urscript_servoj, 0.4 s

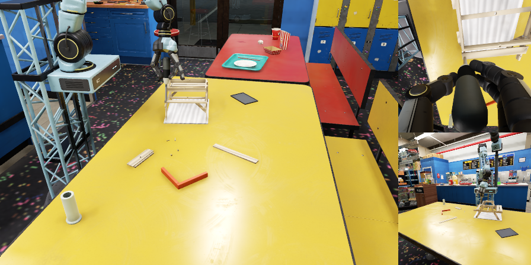R joints -6 12 16 136 -26 40 46, 458 79 238, 1 -25 -97, 100 -6 2, 25, tips 0 -22 175, 30 18 178, 0 26 178, -30 95 177. Torso joints 511. Base. Camera 826 -1326 729, -12 86 -49, 99 14 -1
servoj([-0.1020, 0.2037, 0.2746, 2.3793, -0.4552, 0.7032, 0.8100])
rq_move(214)
set_thumb([0.000, -0.022, 0.175])
set_index([0.030, 0.018, 0.178])
set_middle([0.000, 0.026, 0.178])
set_ring([-0.030, 0.095, 0.177])
set_torso([0.511])
set_base([0.000, 0.000, 0.0000])

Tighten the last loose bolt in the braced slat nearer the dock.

servoj([-0.2112, 0.2570, 0.2721, 2.3336, -0.5622, 0.8216, 0.9882])
rq_move(239)
set_thumb([0.000, 0.000, 0.166])
set_index([0.030, -0.002, 0.169])
set_middle([0.000, 0.005, 0.171])
set_ring([-0.030, 0.094, 0.177])
set_base([0.000, 0.000, 0.0001])
